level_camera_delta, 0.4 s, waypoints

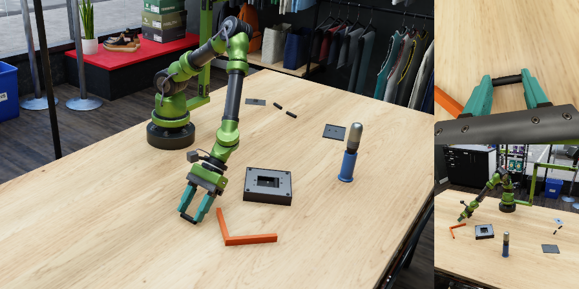R -33 709 929, -41 76 -50, -77 0 64, 48. Camera 732, 2 48 88, 100 -5 0

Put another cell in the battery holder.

R501490501500500500491
